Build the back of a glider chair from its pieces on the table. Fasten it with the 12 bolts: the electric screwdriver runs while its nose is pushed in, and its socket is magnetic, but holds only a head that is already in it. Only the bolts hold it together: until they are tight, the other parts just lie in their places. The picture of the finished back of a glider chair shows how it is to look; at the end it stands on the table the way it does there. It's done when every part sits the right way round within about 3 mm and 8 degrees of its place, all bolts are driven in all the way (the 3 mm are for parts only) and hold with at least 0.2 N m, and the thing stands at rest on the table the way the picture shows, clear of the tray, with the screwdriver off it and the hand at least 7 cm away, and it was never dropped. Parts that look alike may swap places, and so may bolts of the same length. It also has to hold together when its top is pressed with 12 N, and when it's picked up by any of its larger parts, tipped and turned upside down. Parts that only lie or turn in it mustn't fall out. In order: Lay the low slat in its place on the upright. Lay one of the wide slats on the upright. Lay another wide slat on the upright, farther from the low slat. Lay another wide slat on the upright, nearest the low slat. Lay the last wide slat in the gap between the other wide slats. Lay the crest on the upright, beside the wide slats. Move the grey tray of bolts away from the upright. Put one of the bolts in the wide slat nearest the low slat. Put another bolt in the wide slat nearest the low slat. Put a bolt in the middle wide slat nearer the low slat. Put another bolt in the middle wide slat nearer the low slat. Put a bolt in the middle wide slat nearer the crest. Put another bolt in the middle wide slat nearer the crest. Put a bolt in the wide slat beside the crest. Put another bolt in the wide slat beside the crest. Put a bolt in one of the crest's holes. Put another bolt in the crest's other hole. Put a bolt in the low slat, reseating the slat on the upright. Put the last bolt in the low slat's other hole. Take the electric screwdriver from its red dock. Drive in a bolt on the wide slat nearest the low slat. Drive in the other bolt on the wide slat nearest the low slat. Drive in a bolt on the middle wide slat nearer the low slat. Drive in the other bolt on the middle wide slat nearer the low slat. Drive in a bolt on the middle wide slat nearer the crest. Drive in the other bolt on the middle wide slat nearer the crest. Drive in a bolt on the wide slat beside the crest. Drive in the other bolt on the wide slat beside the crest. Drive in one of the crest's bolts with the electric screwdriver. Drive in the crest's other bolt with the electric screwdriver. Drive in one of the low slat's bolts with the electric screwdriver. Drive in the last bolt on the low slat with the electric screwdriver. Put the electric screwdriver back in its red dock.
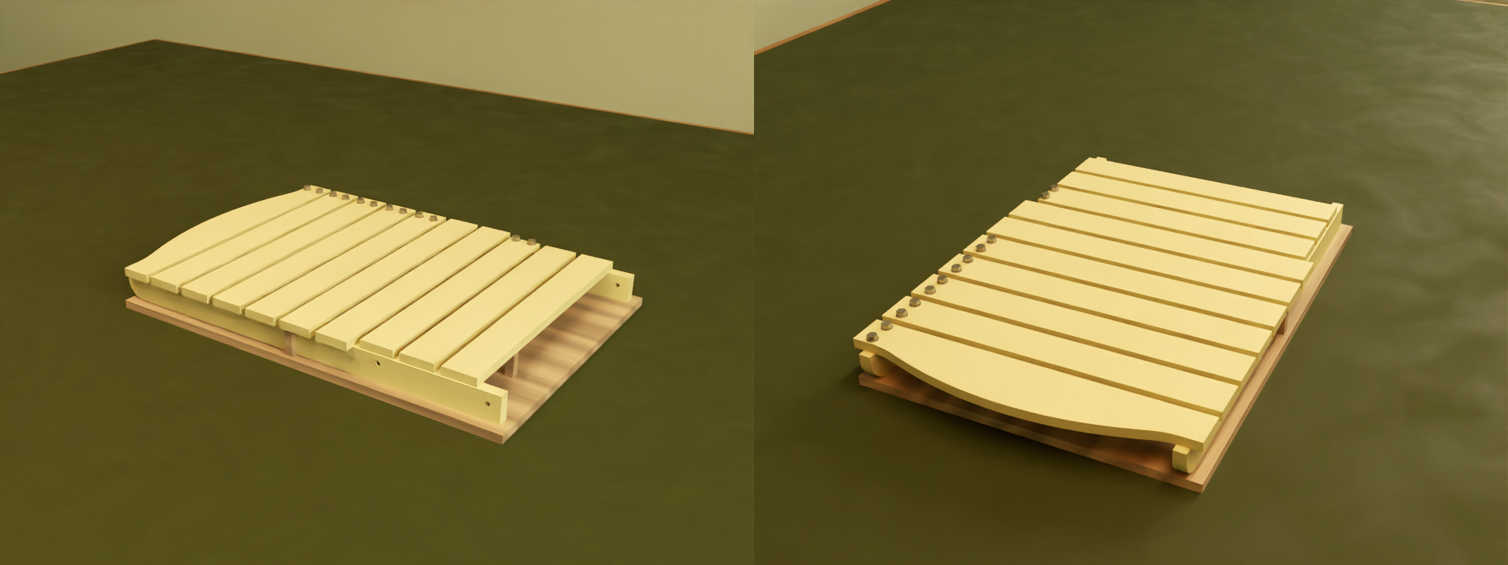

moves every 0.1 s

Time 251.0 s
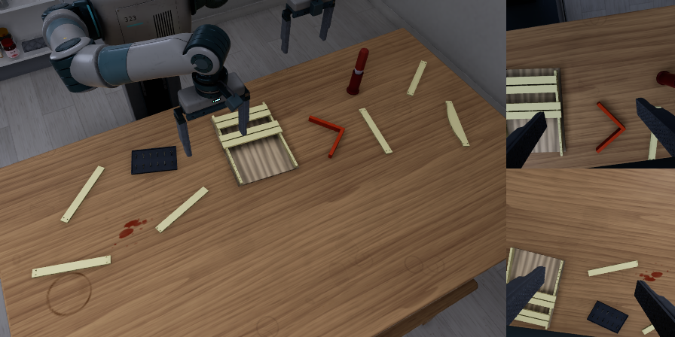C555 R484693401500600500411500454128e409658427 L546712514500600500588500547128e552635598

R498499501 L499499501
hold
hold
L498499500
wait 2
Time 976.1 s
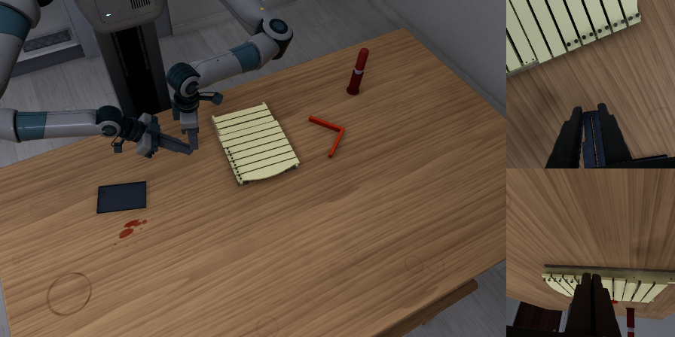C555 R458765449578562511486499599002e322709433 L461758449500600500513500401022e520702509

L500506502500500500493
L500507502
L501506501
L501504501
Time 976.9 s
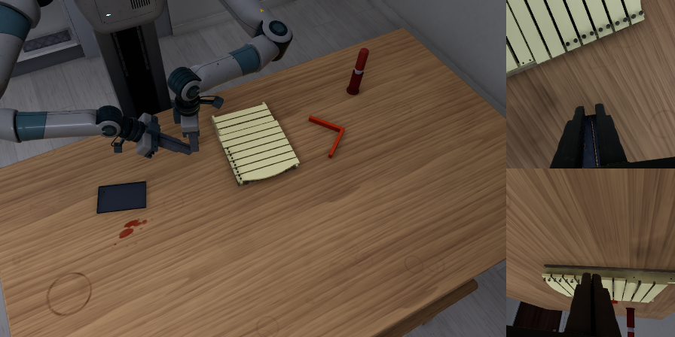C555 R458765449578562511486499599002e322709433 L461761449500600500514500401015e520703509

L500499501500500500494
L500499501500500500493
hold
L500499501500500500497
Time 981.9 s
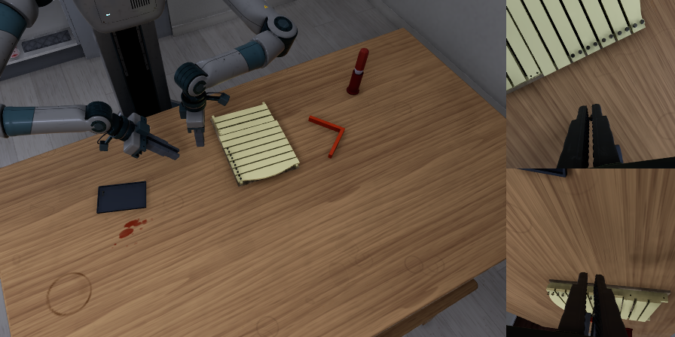C555 R445767445568573506485506599011e317703432 L467760453500600500505500400006e524702513

R449510477486495530500e509460488 L533504533500521500500
R442510474485494535500 L537507539500525500500
R438509472485493539500 L540510543500528500500
R436506471486493541500 L539513543501528500500
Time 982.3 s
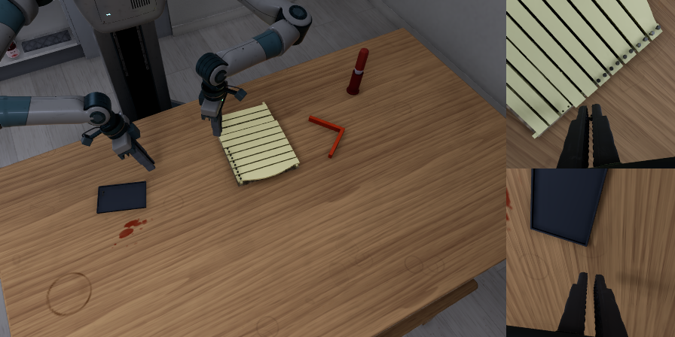C555 R425771435532595494473515595011e320689428 L480763467501600500474500403006e536702527

R436504470487492541500e537466489 L536514539501526500500
R436502471488492541500 L529515531501522500500e521499537
R438501471490492541500 L522514524500516500500
R444502474492493537500 L514512515500511500500
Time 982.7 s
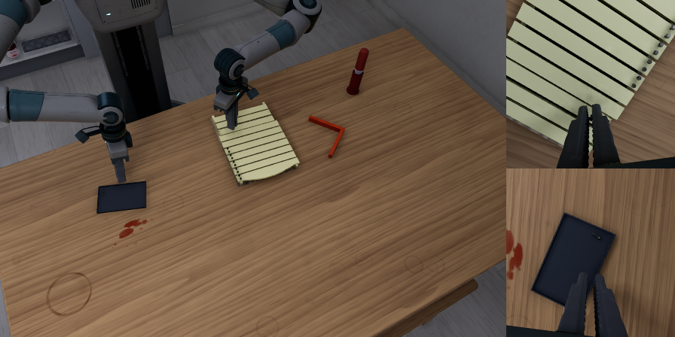C555 R403772424486597482457510590011e332678425 L490768477501600500450500413006e544702541

R451506479494494532500 L508511509
R461508484495496525500 L503508503
R473510489497497518500 L501505501
R483510494498498511500 L500503501
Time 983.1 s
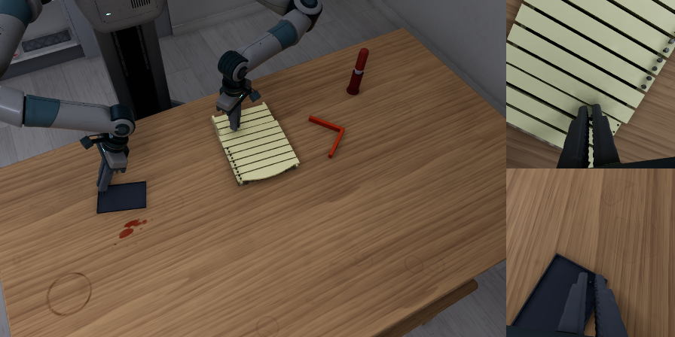C555 R390775419460588476451501587011e341678424 L492771478500600500447500415006e545703544

R492508498499499506500
R497505500
R499503501
hold
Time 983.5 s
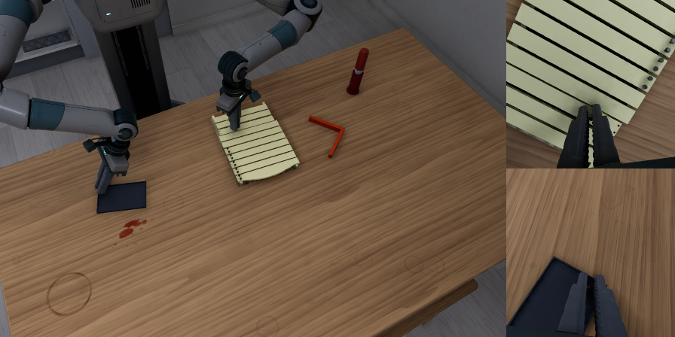C555 R389777418457587475450500587011e343679424 L492772478501600500447501415006e545703544

hold
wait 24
L497499500
L486500498
L476501497
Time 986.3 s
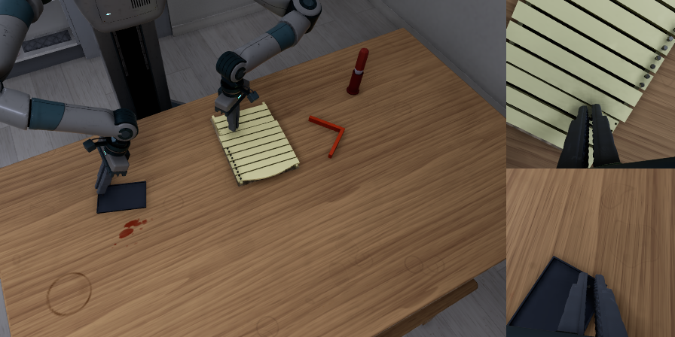C555 R389777418457587475450500587011e343680424 L489772478500600500447500415006e545704543

L471501496
L474501496
L481500497
L489501499
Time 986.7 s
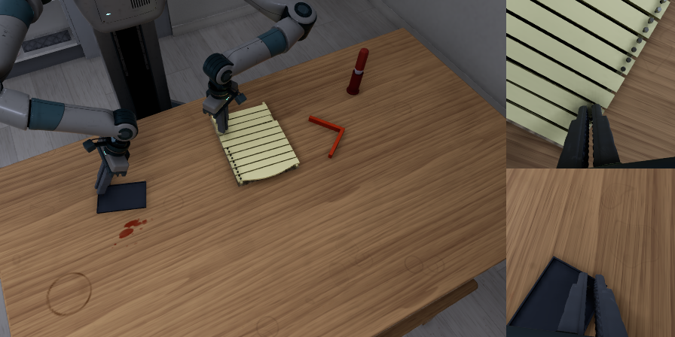C555 R388777418457587475450500587011e343680424 L481772476501600500448501415006e541706537

hold
L498500501
hold
hold
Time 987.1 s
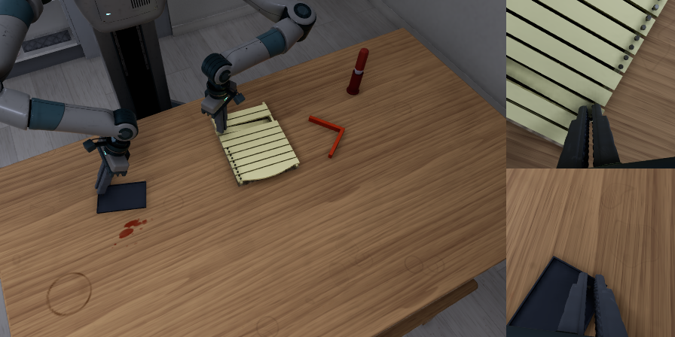C555 R389777418457587475450500587011e343680424 L480772476501600500447501415006e540706536

L500500501
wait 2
L500500502
L499500502
hold
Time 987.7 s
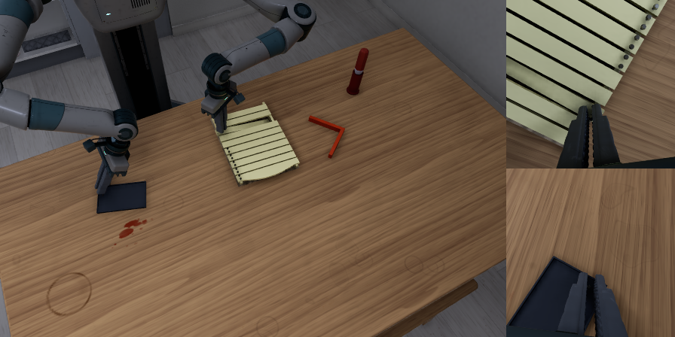C555 R388777418457587475450500587011e343680424 L480772476501600500447500415006e540706536

L499500501
L500500500
hold
L500501500
hold
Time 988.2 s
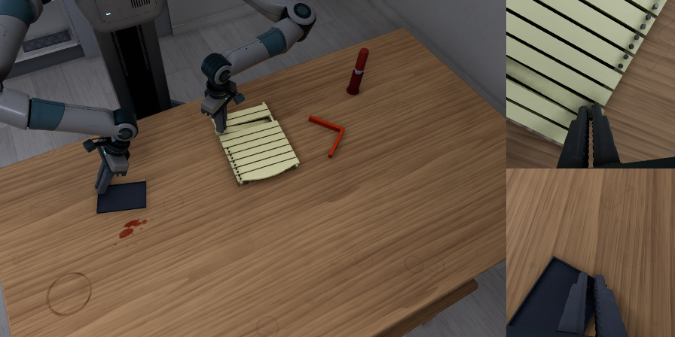C555 R388777418457587475450500587011e343680424 L480772476501600500447501415006e540706536

hold
L500500501
hold
L500501502
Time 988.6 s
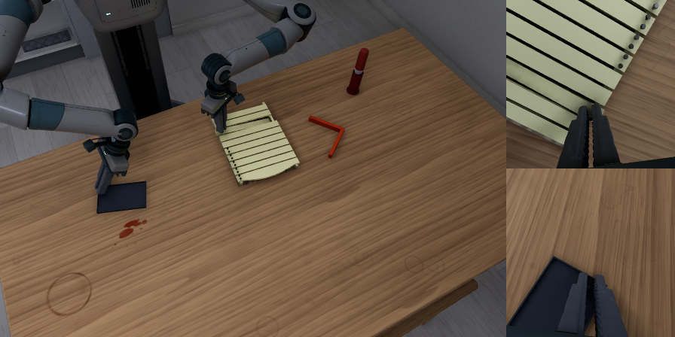C555 R388777418457587475450500587011e343680424 L480772476501600500447501415006e540706536

hold
hold
L500500501
hold
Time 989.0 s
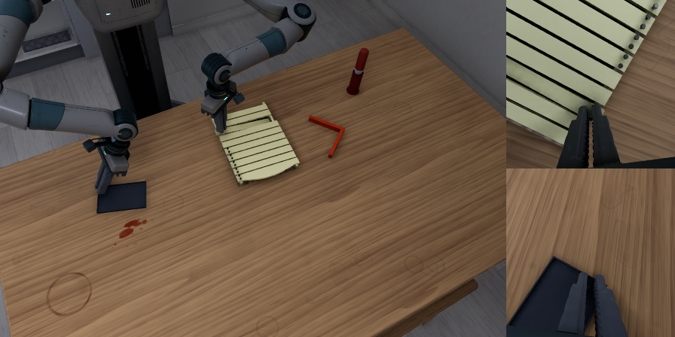C555 R388777418457587475450500587011e343680424 L480772476501600500447500415006e540706536

L500501502
hold
hold
L499500502
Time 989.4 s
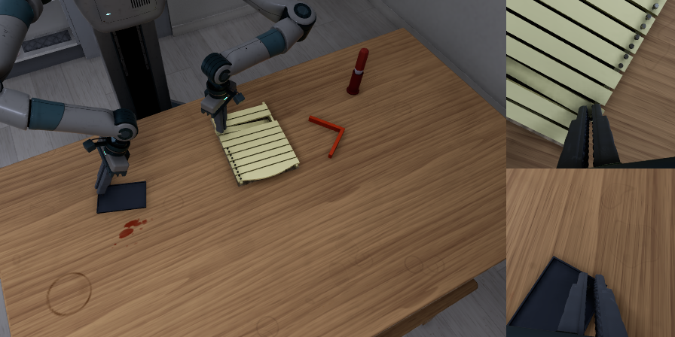C555 R388777418457587475450500587011e343680424 L480772476501600500447500415006e540706536

hold
hold
L500500501
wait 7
Le484549509
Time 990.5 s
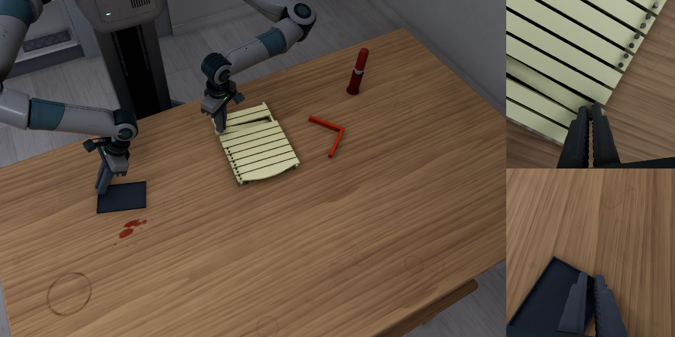C555 R388777418457587475450500587011e343680424 L480772477501600500447500415006e540706536

hold
hold
hold
hold
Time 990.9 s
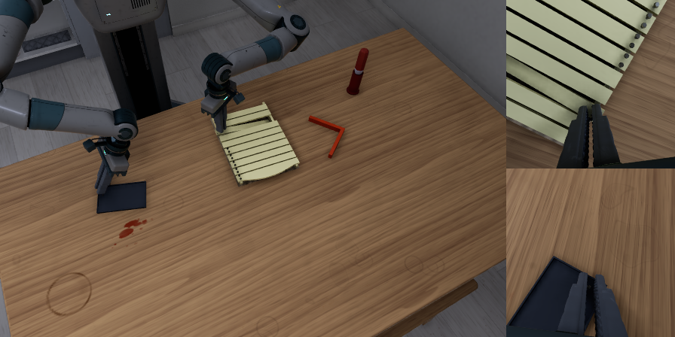C555 R388777418457587475450500587011e343680424 L480772477500600500447500415006e536718539

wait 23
L500500500
L501500500
L501500499
L501500499
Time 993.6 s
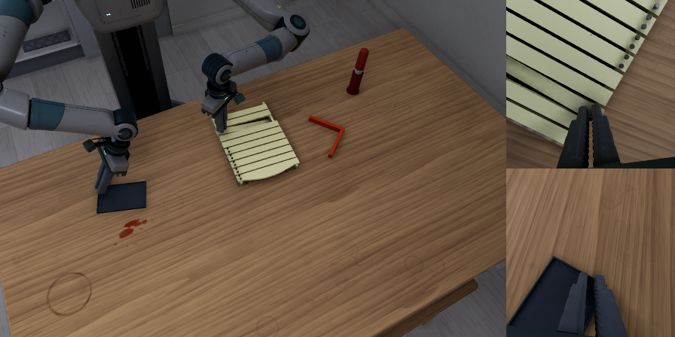C555 R388777418457587475450500587011e343680424 L480772476500600500447501415006e536718539

hold
hold
L500500501
hold
L499500501
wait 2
L499500500
L500500500
hold
L500500501
hold
L499500502
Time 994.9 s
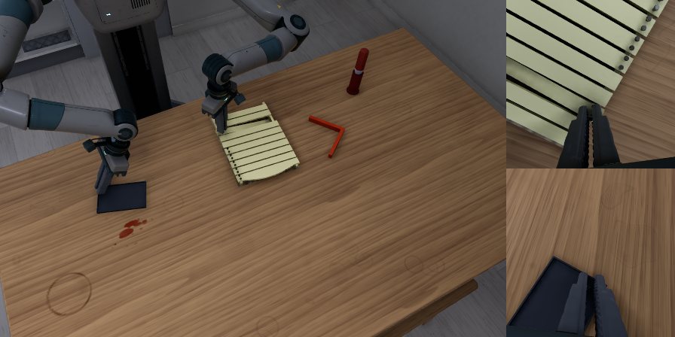C555 R388777418457587475450500587011e343680424 L481772476500600500447501415006e537718538

hold
L498500501
L499500500
hold
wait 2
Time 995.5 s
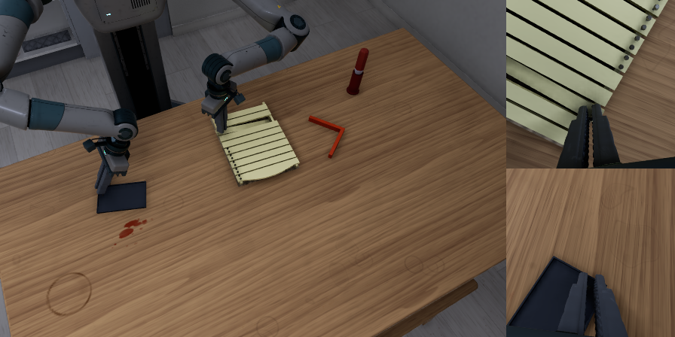C555 R388777418457587475450500587011e343680424 L480772476500600500447501415006e536718538

hold
L500501501
hold
L500500501
hold
L499500501
L499500502
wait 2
L500501502
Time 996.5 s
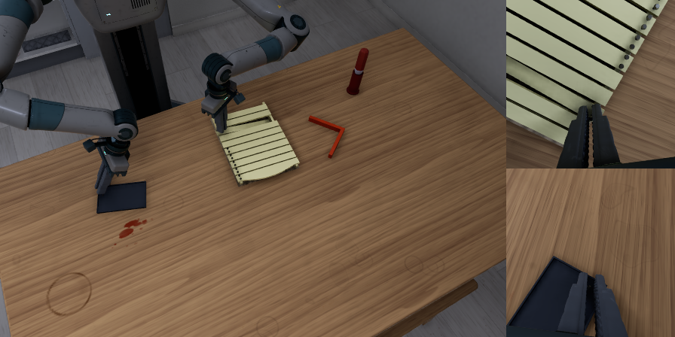C555 R388777418457587475450500587011e343680424 L480772477501600500447500415006e537718539

L499501502
hold
L499500501
L499500500
hold
hold
hold
L500500501
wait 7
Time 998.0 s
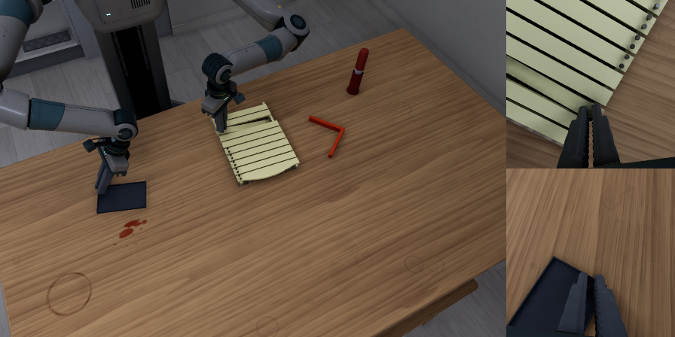C555 R388777418457587475450500587011e343680424 L480772477500600500447501415006e537718539

Le488523503
hold
L499500501
hold
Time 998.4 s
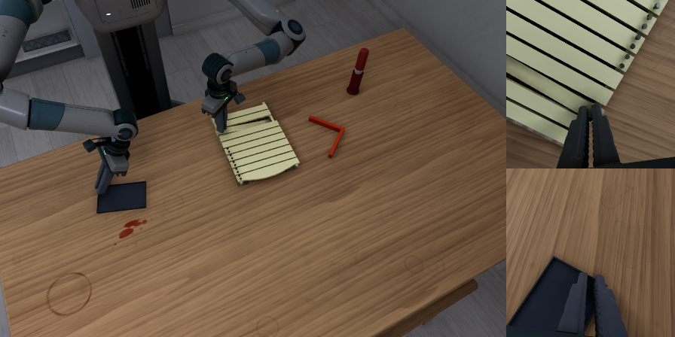C555 R388777418457587475450500587011e343680424 L480772477500600500447501415006e534724540

hold
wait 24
L499500500
L499500499
hold
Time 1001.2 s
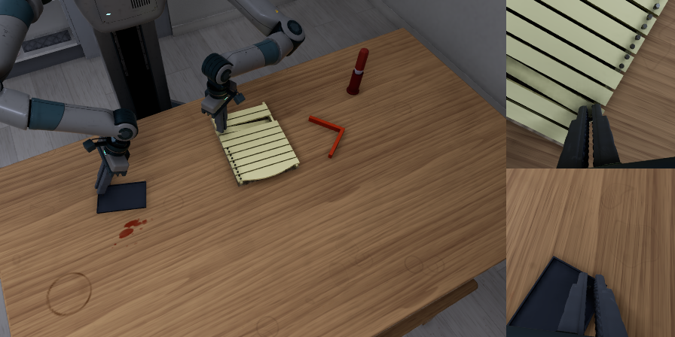C555 R388777418457587475450500587011e343680424 L480772477501600501447501415006e534724539

L500499499
hold
L500500500
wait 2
L499500502
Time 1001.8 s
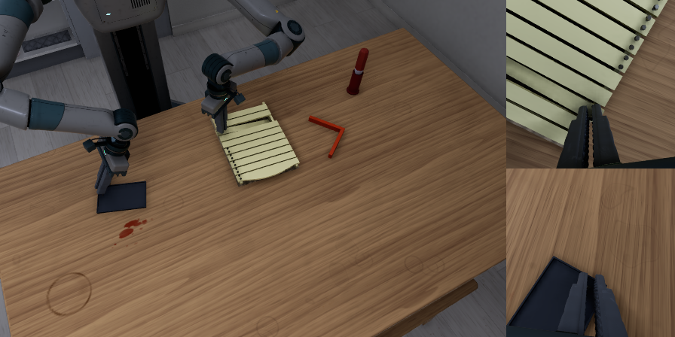C555 R388777418457587475450500587011e343680424 L480772476501600500447501415006e534724539

L498500501
hold
L499500500
L500500500
L501500500
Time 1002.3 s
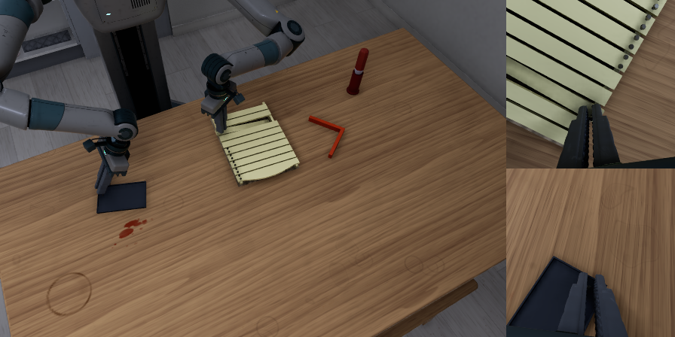C555 R388777418457587475450500587011e343680424 L480772476501600500447501415006e533724539

hold
L500500501
hold
L499500502
hold
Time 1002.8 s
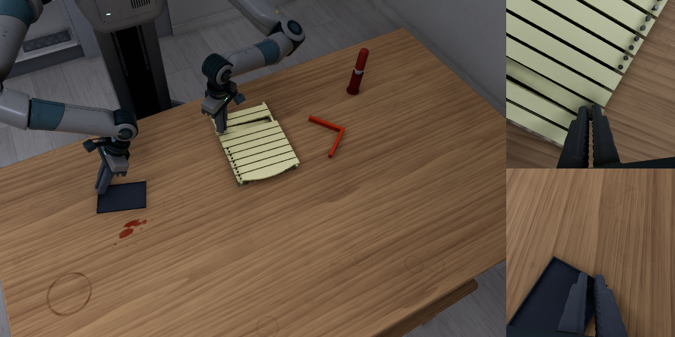C555 R388777418457587475450500587011e343680424 L480772476501600500447501415006e534724539

L499500501
hold
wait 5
L499501501
hold
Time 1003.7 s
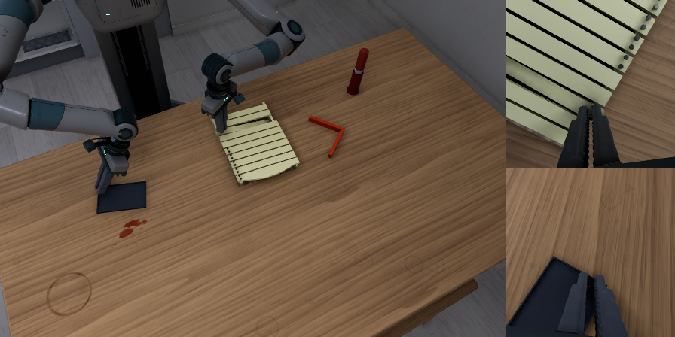C555 R388777418457587475450500587011e343680424 L480772476501600500447501415006e534724539

hold
L499500502
hold
hold
hold
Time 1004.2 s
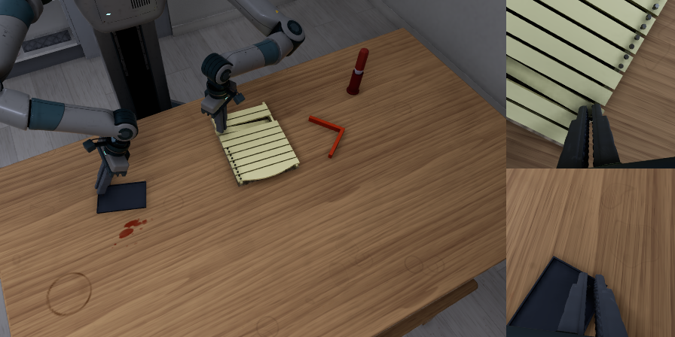C555 R388777418457587475450500587011e343680424 L480772477501600500447501415006e534724539

L499501502
hold
L499501501
L499500500
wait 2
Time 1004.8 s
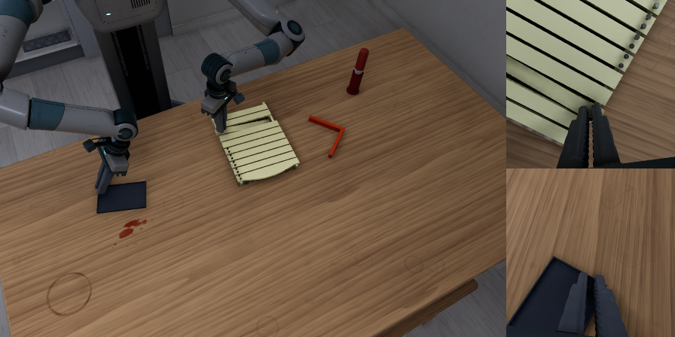C555 R388777418457587475450500587011e343680424 L480772477501600500447501415006e533724539

hold
hold
L500500501
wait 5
Le495509501
hold
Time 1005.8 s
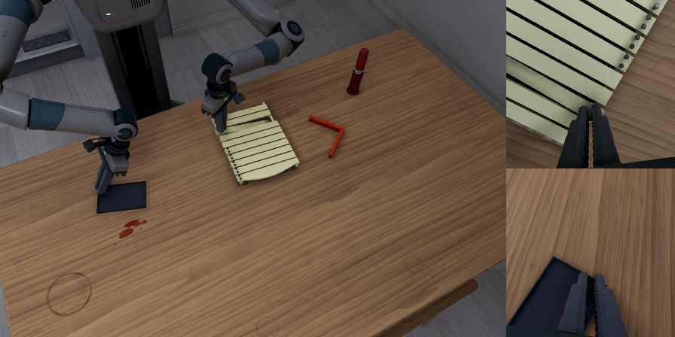C555 R388777418457587475450500587011e343680424 L480772477501600500447501415006e533725540

hold
hold
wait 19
L500500500
L501500499
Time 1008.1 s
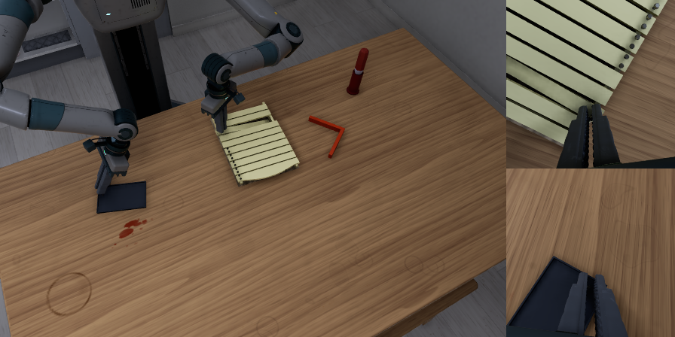C555 R388777418457587475450500587011e343680424 L480772477501600500447501415006e532726540

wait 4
L500500501
hold
L499500501
hold
L499500500
L500500500
L501500500
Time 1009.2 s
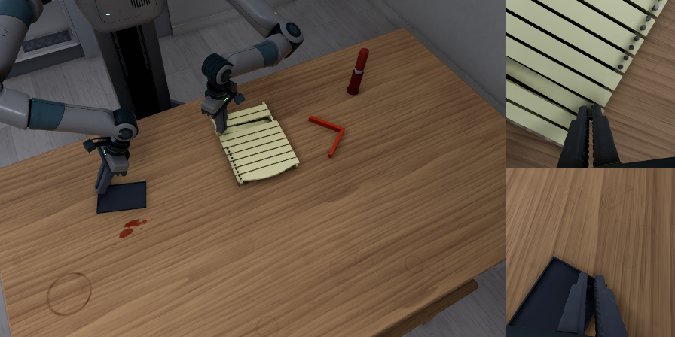C555 R388777418457587475450500587011e343680424 L480772476501600501447501415006e532726539

hold
L501500501
L500500502
L499500502
hold
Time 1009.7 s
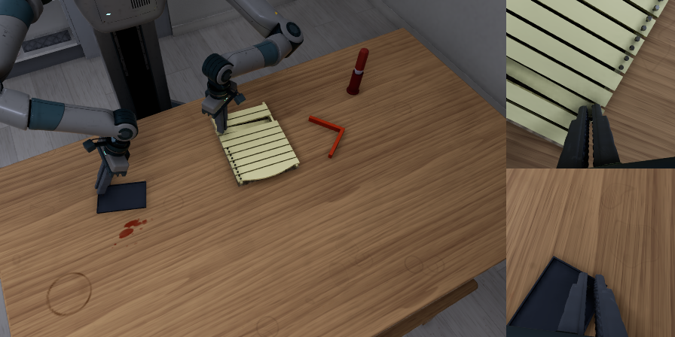C555 R388777418457587475450500587011e343680424 L480772476501600500448501415006e533726540

L499500500
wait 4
L500501501
hold
hold
L500500501
L499500501
L499500502
L499501502
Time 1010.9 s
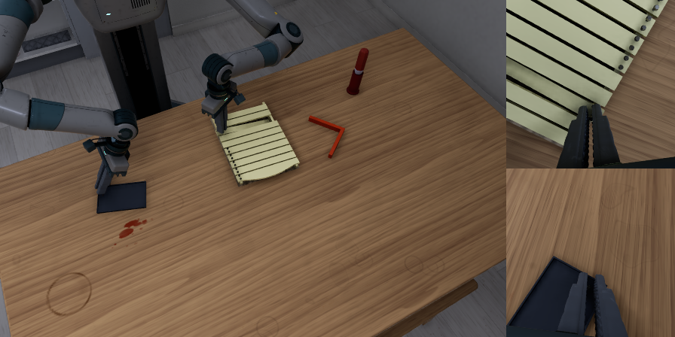C555 R388777418457587475450500587011e343680424 L480772476501600500447501415006e532726540

hold
hold
L499500502
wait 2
L499501501
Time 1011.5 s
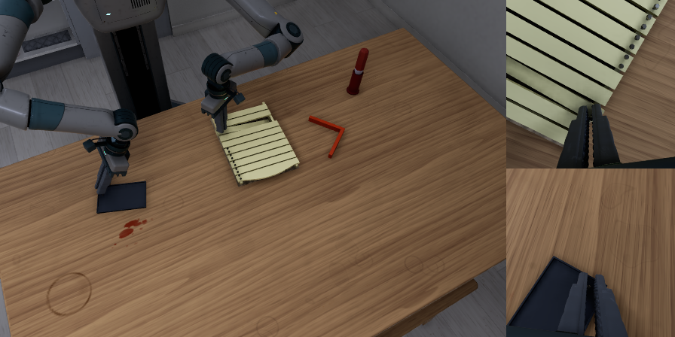C555 R388777418457587475450500587011e343680424 L480772476501600500447501415006e532726540

L499501500
L500500500
hold
hold
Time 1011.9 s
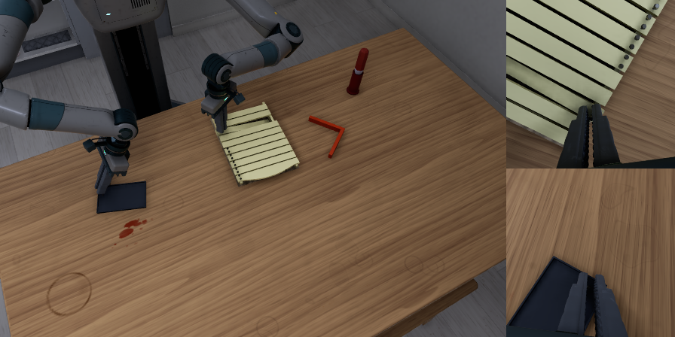C555 R388777418457587475450500587011e343680424 L480772476501600501447501415006e532726540

L500500501
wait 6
Le497504500
hold
hold
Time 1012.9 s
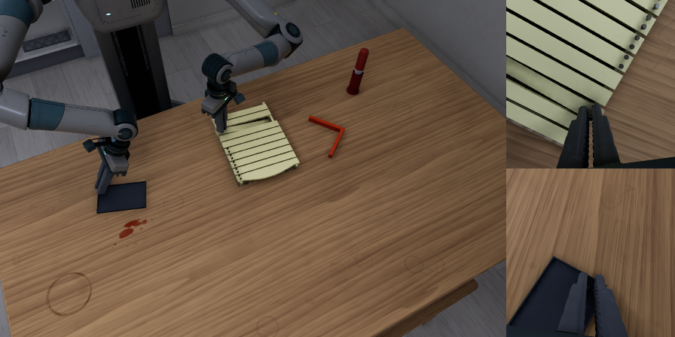C555 R388777418457587475450500587011e343680424 L480772476500600500447501415006e532727540

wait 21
L499500501
hold
hold
hold
hold
L499500500
hold
L500500500
L500500501
L499500502
